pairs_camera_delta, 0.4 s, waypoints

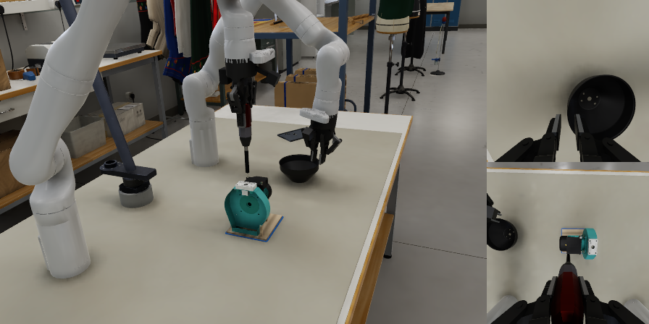R 2 -116 1054, 6 91 40, -40 39 -83, 30. L 231 -21 1296, -5 88 48, -76 -34 55, 20. Camera 605, -6 -92 -39

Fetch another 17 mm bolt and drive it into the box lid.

R: position x=+0 y=+6 z=+2 grip=-30 | L: position x=+0 y=+0 z=+0
